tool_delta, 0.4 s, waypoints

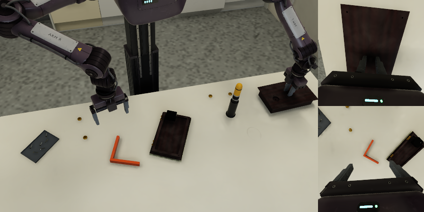R -187 843 656, 0 100 0, 89 0 46, 110. L 649 1035 955, 0 100 0, 26 0 -97, 26. Base. Camera 1100, -1 77 64, 100 1 0

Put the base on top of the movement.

R500500500 L500500500500500500474 B500500500
